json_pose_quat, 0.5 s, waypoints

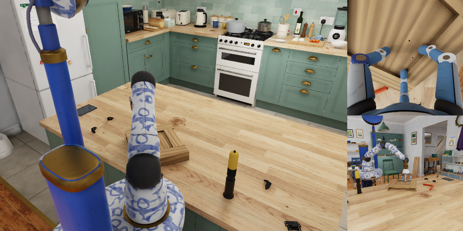R 468 384 60, 7 -4 -100, -82 56 -8, 70, tips 0 -44 146, 38 18 146, -39 18 146. Base. Camera -381 -432 868, 71 51 -49, 59 -81 0
{"arm": {"position": [0.468, 0.384, 0.060], "rotation": [0.020, -0.466, 0.884, -0.036], "gripper": 0.070, "thumb": [0.000, -0.044, 0.146], "index": [0.038, 0.018, 0.146], "middle": [-0.039, 0.018, 0.146]}, "base": [0.000, 0.000, 0.000]}

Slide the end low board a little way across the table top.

{"arm": {"position": [0.470, 0.381, 0.060], "rotation": [0.021, -0.469, 0.882, -0.035], "gripper": 0.080, "index": [0.043, 0.032, 0.147], "middle": [-0.037, 0.029, 0.146]}}
